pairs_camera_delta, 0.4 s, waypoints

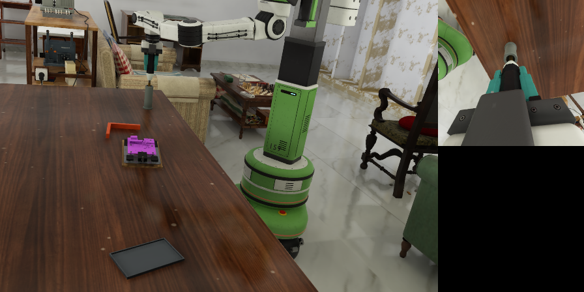R -324 -369 2021, -13 92 36, -97 -4 -25, 34. Base. Camera 629, 13 -92 -36

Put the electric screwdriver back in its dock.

position x=-2 y=+20 z=+7 rotation rx=+0.0 ry=+0.0 rz=+0.0 grip=-34
